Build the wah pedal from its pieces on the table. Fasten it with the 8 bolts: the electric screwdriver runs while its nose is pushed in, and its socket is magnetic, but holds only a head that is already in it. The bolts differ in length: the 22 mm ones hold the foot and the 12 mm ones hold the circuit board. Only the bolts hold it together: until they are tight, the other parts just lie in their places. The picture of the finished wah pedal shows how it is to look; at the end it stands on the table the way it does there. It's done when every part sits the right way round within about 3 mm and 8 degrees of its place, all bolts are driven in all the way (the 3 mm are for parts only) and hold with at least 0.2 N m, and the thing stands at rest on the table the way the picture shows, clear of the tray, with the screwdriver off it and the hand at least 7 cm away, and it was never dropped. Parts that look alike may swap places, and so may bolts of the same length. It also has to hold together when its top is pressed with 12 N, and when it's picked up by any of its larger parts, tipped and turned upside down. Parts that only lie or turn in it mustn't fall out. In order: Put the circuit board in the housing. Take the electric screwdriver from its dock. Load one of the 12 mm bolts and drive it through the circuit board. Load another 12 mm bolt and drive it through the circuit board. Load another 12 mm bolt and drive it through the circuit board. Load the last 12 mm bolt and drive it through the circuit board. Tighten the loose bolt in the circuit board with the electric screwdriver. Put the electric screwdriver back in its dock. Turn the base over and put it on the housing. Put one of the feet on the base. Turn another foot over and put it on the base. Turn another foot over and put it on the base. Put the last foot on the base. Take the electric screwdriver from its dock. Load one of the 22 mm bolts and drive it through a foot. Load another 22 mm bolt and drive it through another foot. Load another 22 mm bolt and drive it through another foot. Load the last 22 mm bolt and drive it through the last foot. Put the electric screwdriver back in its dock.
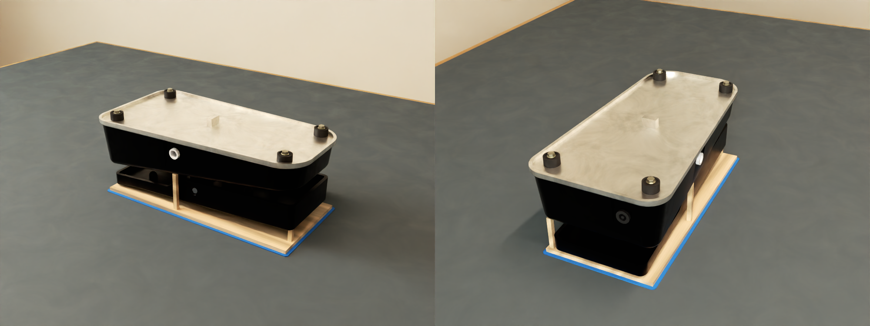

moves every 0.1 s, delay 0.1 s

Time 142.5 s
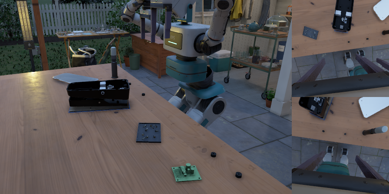C522 R504564621500600500458500591128e472531680 L518548553500600501459500591128e587504538

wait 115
R500498500 L500498500
R500492500e500492500 L500492500e500492500
R500485500e500485500 L500485500e500485500
R500480500e499479500 L500480500e500479499
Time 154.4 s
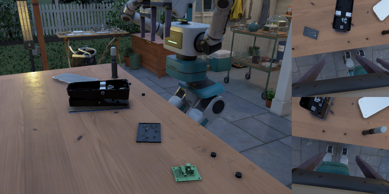C522 R504561621500600500458500591128e472529680 L518545553500600501459500591128e587503539

R500476500e499475500 L500476500e500474499
R500471500e499470500 L500471500e500469499
R500468500e499467500 L500468500e500466498
R500467500e497465499 L500467500e501462496
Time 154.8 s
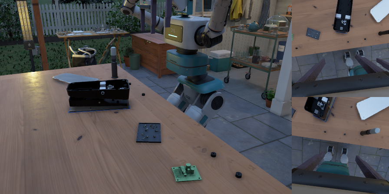C522 R504550621500600500458500591128e472519680 L518533553500600501459499591128e587493539

R501467500e495464499 L500467500e501460494
R501469500e493465499 L500468500e502458492
R500472500e492467498 L500471500e502458490
R500476500e490471498 L500477500e503461488
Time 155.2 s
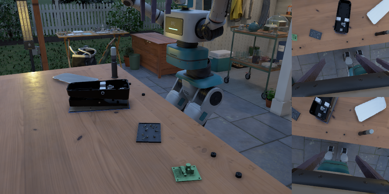C522 R504534621500600500458500591128e474502680 L518518553500600501459499591128e587479542

R500482500e489475498 L500482500e503465486
R500489500e489482498 L500488500e502472486
R500495500e490490498 L499495500e502480488
Le501488491
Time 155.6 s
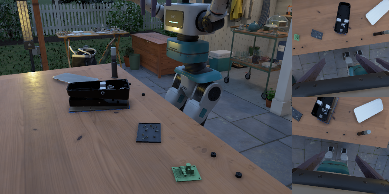C522 R504529622500600500458500591128e473496680 L518512554500600501459499591128e587472541

hold
hold
hold
hold
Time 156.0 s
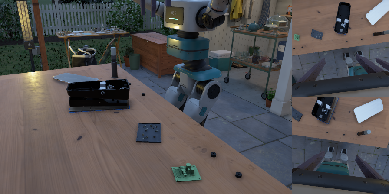C522 R504529621500600500458500591128e472495680 L518512553500600501459499591128e587469538

hold
hold
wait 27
R500500499 L502500499 B495500506
R501500495500498500500 L506500496500498500500 B485500520
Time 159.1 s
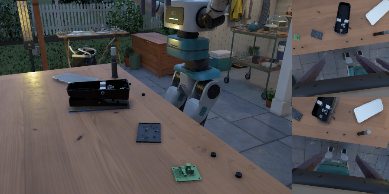C522 R504529621500600500458500591128e472495680 L518512553500600501459500591128e587469538

R506499489500496500500 L516499492500496500500 B472499538
R511499485500494501500 L525499489500494501500 B462498553
R512499484500494501500 L526499489500494501500 B455498561
R509500488502497502500 L520499493500495500500 B454497563
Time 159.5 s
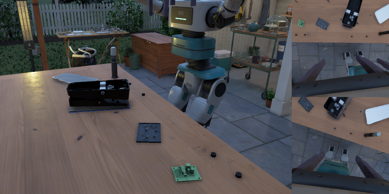C522 R522529614501600498440502580128e479495671 L549512550500600501442499581128e613471544

R504501493503500502500 L510499497 B457497559
R499501499504503503500 L500500501 B464498550
R494502505505506504500 L489501502500502499500 B475499535
R490501510504508503500 L480501503500505499500 B488500518
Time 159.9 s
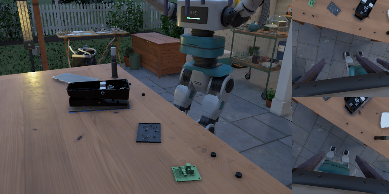C522 R545528612502600497425503566128e494496661 L584512555499600501427499568128e652472561

R486501512502508501500 L474501504500506499500 B502500509
R488501510501506501500 L479501503500504499500 B515500515
R496501502500501501500 L494501500500501500500 B527501530
R505500493499497501500 L510501496500497501500 B537502545
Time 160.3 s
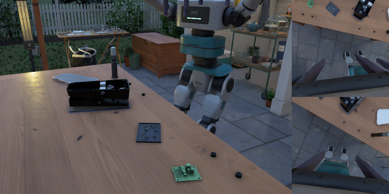C522 R541529610500600501427500568128e491495653 L580512553500600500427500569128e650470564

R509500489499495500500 L519500495500495501500 B546502556
R509500490500495501500 L519500498501495500500 B554503564
R507500492500495501500 L515500500501496499500 B558504570
R506501494499496500500 L512501500500496499500 B560504573
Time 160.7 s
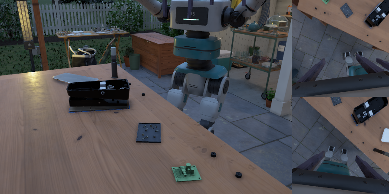C522 R541529584500600500413500550128e485495624 L592512537499600501414499551128e658471560

R505500497499498500500 L509500501 B559504572
L503499502 B556504567
R499500501500501500500 L498500500500501500500 B549503560
R496500502500502500500 L493500498500502500500 B541502550
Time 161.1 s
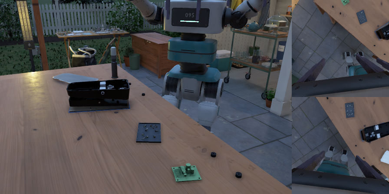C522 R545529553500600500404500528128e482495579 L605512519500600500404500529128e665472556

R493500504500504500500 L489499497500503500500 B531501538
R489499506499505500500 L484499495500505500500 B520501524
R487499506499506500500 L481500494500506500500
R486499507500506500500 L479499494499506500500 B501500496
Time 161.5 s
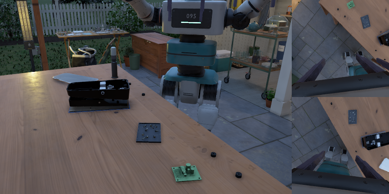C522 R544529540500600500403500524128e480495556 L606512508500600501403499525128e664471552

R485499508499506500500 L478499495499506500500 B501499485
R485500506499505500500 L478500494500506500500 B504499475
R487501504499504500500 L480501493500505500500 B506500465
R489500505500504500500 L482500495500505500500e487499491 B507500456
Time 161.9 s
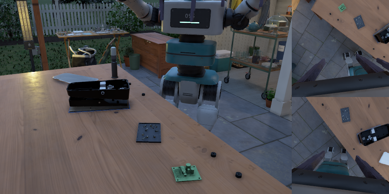C522 R532529544500600500408500540128e469496564 L588512503500600501409500541128e649468540

R491499506500504500500 L484500498500504500500e490505485 B508500447
R491500506500504500500 L484500499500504500500e491509481 B509500440
R491501505500504500500 L485500499500504500500e491511481 B510499433
R493500505500504500500 L488500500500503501500e491512482 B511499428
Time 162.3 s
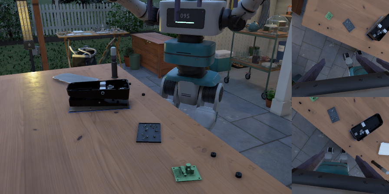C522 R516529552500600500420500561128e457496583 L560512498500600501421500562128e627471517

R494499506500503500500e495497508 L489500501500502501500e491512484 B511499424
R496500504500502500500 L492500501500502500500e490511487 B511499422
R498500503500501500500 L495500501500502500500e491509490 B511499421
L497501501 B511500422
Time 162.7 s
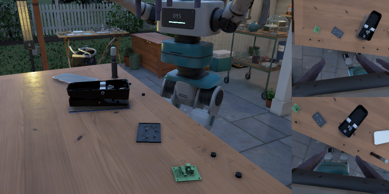C522 R499529564500600500440500580128e450496609 L528512500500600501440500580128e596475497

B511500423
R501500499 L502500500 B511499426
R501500499 L503499499500499500500e506496503 B511499431
R501500497500499500500 L505500498500498500500e511491507 B509499437
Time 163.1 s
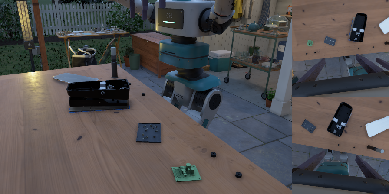C522 R489529575500600500457500590128e450495626 L505512507500600501458499591128e574476491

R502500494500497500500 L507500496500498500500e516489509 B508500443
R503500493500497500500 L510499494500498501500e518489508 B507500451
R503500492500497500500 L510499493500497501500e519490507 B506500460
R503500491500496500500 L512500491500496500500e518493504 B504500470
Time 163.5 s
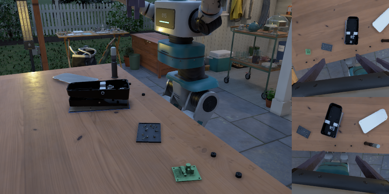C522 R483529583500600500469500595128e453495641 L490512514500600501470499595128e557471491

R503500490500496500500 L513500491500495500500 B503500480
R504500488500496501500 L514500489500495500500e517498498 B501500491
R503500488500496501500 L514500489500496500500
R503500490500496500500 L512500492500497500500
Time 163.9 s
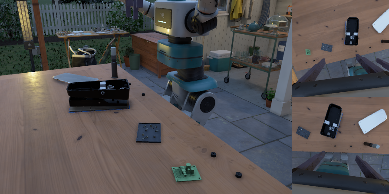C522 R483529582500600500468500595128e455495643 L490512513500600501468499595128e556469491

R502500494500497500500 L508500495500498500500e509500500
hold
L500500499
hold
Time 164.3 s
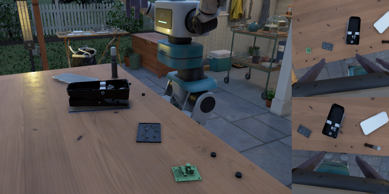C522 R483529579499600500464500593128e456495640 L493512511500600501466499594128e561469490

R500500499 L501500499500499500500
hold
hold
hold
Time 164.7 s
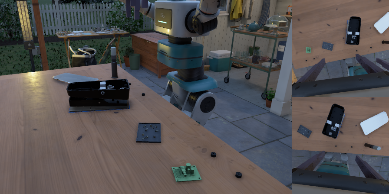C522 R483529579499600500464500593128e456495640 L493512510500600501465499594128e561470490

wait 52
R499500501500501500500 L500501499
R497501506501503499500e500497507 L500505496500500502500
R494502512503506499460e501494515 L500510492500499505500
R491502519504511498460e503490524 L502516486500499507500
R486504528506515497460e505487533 L503521479500499509462
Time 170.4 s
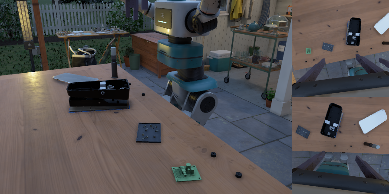C522 R482529582500600502469498595128e456494643 L493514509497600501464498593128e564471488

R480508538508520497500e508485542 L504527472500498512500
R477511545510523498460e512485545 L505532467500498514500
R478512548511525499470e516484542 L505535465500498514500
R479513548512525500500e518485537 L505537464500498514500
